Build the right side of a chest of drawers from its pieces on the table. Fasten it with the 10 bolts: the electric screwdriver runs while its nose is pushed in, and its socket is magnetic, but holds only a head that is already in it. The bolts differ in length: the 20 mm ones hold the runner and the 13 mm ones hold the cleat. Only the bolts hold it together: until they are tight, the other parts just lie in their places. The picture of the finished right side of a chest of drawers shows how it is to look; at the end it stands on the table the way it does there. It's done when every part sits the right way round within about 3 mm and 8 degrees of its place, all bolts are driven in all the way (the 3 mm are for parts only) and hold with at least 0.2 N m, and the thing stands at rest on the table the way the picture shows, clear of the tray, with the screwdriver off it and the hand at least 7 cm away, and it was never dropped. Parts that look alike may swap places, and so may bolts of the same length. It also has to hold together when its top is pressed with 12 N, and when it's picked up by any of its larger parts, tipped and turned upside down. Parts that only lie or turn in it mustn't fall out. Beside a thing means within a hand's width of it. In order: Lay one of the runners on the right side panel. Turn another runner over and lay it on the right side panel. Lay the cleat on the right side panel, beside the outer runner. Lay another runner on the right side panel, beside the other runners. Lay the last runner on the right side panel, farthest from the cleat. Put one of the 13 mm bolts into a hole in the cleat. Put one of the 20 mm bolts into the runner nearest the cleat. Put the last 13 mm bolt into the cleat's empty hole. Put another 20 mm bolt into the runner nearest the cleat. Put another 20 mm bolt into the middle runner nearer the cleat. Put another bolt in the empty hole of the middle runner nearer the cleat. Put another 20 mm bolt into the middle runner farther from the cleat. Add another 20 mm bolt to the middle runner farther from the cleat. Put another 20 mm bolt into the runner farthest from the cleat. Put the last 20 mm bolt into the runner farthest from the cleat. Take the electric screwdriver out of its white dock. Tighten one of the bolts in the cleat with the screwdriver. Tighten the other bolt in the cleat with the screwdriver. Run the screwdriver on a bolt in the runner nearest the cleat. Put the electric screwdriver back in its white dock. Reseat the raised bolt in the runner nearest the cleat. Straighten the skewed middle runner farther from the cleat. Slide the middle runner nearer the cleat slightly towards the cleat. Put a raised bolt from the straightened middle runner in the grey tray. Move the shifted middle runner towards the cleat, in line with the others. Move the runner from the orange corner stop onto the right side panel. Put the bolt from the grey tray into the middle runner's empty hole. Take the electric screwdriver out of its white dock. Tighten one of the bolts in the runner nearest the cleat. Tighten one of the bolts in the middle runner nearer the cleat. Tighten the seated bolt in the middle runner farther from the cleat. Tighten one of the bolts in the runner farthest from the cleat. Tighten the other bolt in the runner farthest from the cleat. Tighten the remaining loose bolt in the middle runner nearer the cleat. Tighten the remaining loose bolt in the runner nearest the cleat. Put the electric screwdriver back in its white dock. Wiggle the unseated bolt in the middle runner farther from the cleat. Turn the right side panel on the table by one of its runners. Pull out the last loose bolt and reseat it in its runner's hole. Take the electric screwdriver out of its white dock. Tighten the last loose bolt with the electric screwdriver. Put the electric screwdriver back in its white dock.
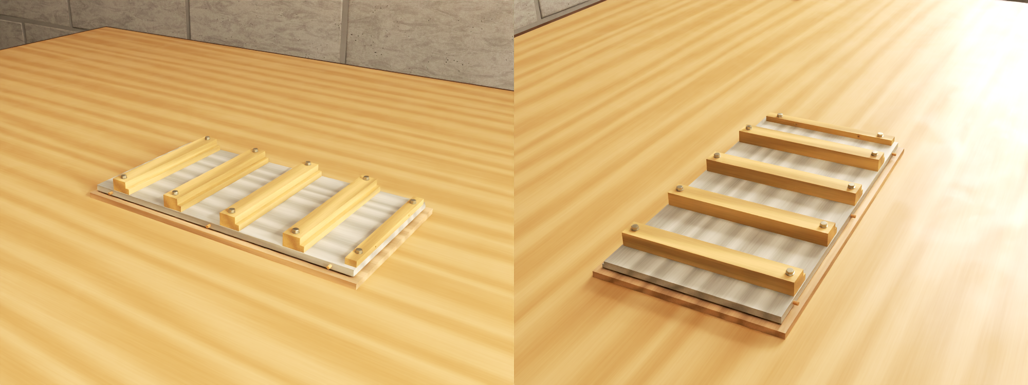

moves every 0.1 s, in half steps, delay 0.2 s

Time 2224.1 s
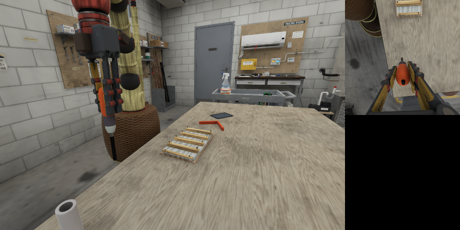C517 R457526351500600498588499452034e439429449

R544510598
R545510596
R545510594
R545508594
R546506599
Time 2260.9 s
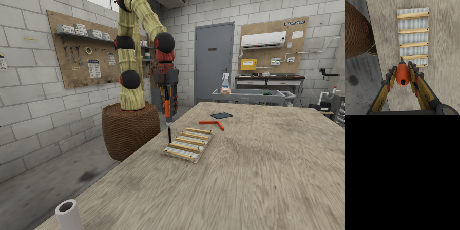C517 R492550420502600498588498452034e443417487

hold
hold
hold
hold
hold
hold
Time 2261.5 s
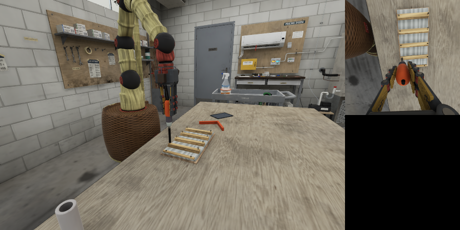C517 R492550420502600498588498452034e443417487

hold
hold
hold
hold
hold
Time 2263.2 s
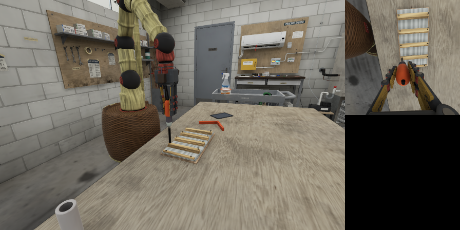C517 R492550420502600498588498452034e443417487

hold
hold
hold
hold
hold
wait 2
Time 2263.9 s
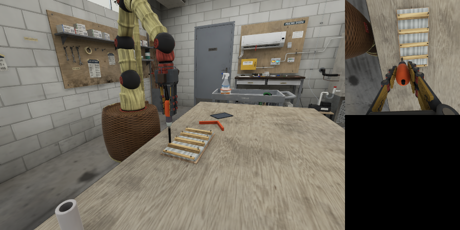C517 R492550420502600498588498452034e443417487

hold
hold
R499504504
hold
hold
hold
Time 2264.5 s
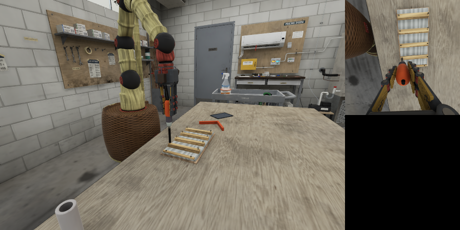C517 R493550420502600498588498452034e443417488

hold
hold
R497504501
hold
R497504501
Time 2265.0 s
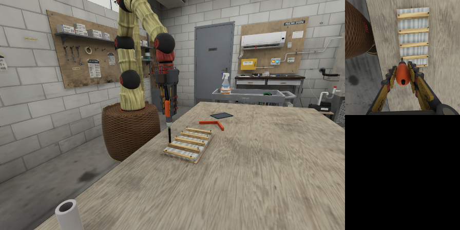C517 R493550420502600498588498452034e443417488

hold
R497504503
hold
hold
R499504502
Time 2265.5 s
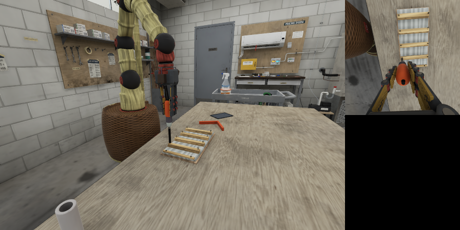C517 R492551420502600498588498452034e443417487

hold
hold
R497504503
hold
hold
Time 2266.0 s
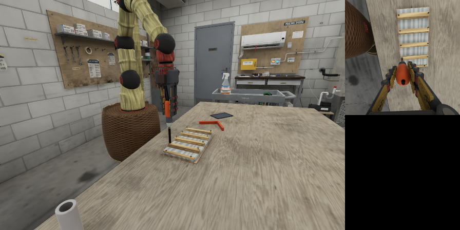C517 R493551420502600498588498452034e443417487

R497504501
hold
hold
R497504503
hold
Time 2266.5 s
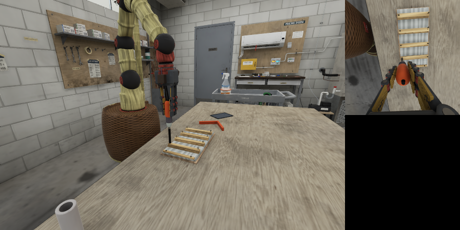C517 R492551420502600498588498452034e443417487

hold
R497504501
hold
hold
R497504503
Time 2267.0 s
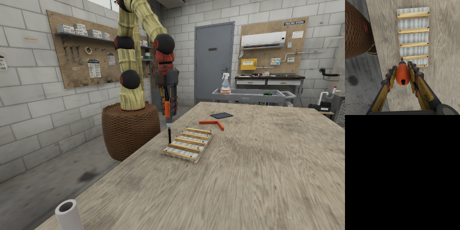C517 R492551420502600498588497452034e443417487

R497506503
hold
hold
R497506501
hold
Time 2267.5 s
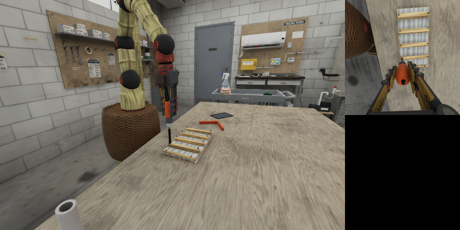C517 R492551420502600498588497452034e443417487

hold
R497506501
hold
hold
R497506503
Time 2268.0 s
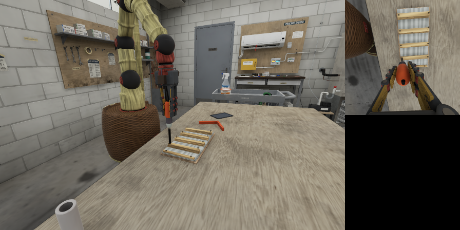C517 R492552420502600498588498452034e443418487

hold
hold
hold
hold
hold
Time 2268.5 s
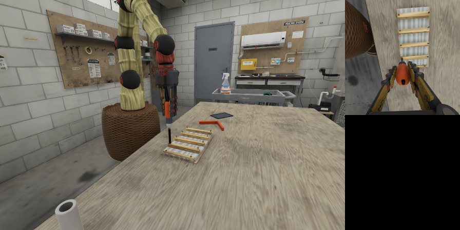C517 R492552420502600498588497452034e443418487

hold
hold
hold
hold
hold
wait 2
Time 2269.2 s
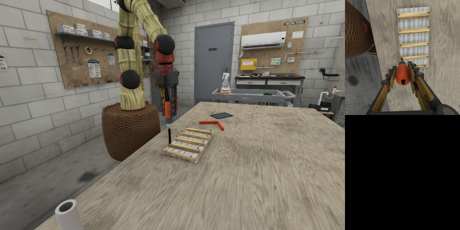C517 R492552420502600498588497452034e443418487

hold
hold
hold
hold
hold
hold
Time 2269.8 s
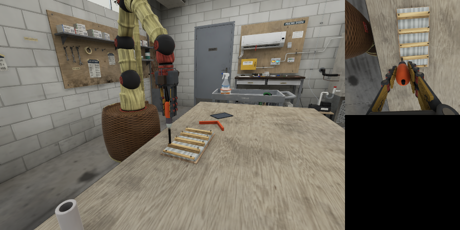C517 R492552420502600498588497452034e443418487

hold
hold
hold
hold
hold
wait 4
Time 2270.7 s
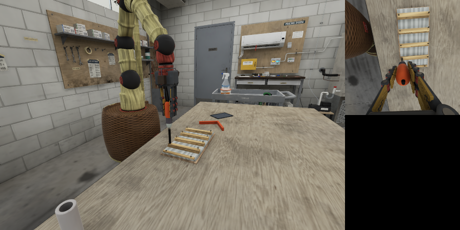C517 R492552420502600498588497452034e443418487

hold
hold
hold
hold
hold
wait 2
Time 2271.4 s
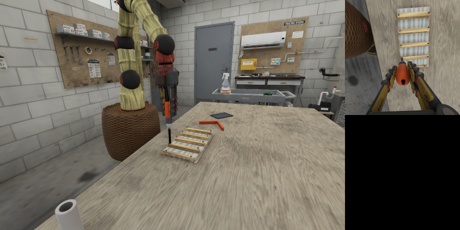C517 R492552420502600498588497452034e443418487

hold
hold
hold
hold
hold
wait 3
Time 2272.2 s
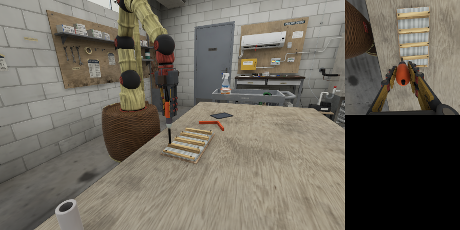C517 R492552420502600498588497452034e443418487

hold
hold
hold
hold
hold
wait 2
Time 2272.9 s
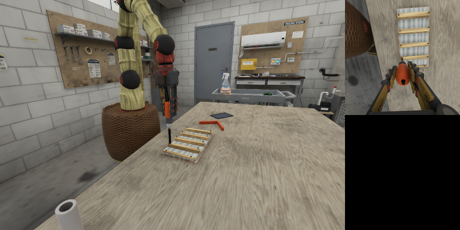C517 R492552420502600498588497452034e443418487

hold
hold
hold
hold
hold
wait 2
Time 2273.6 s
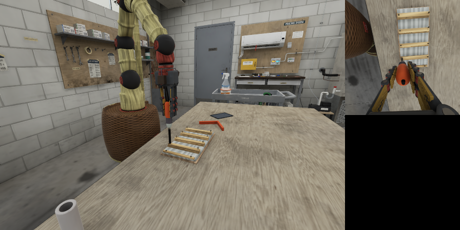C517 R492552420502600498588497452034e443418487

hold
hold
hold
hold
hold
hold
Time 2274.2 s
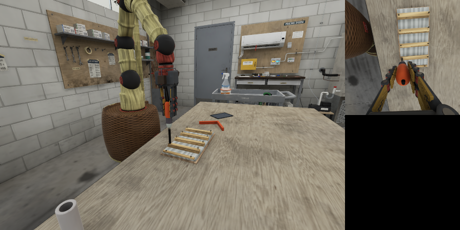C517 R492552420502600498588497452034e443418487

hold
hold
hold
hold
hold
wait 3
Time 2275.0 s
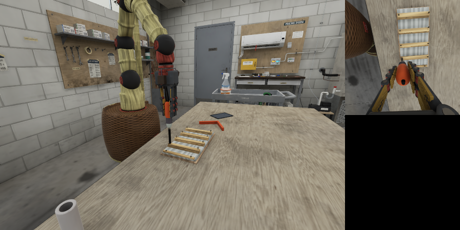C517 R492552420502600498588497452034e443418487

hold
hold
hold
hold
hold
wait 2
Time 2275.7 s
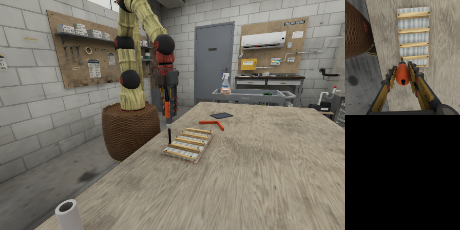C517 R492552420502600498588497452034e443418487

hold
hold
hold
hold
hold
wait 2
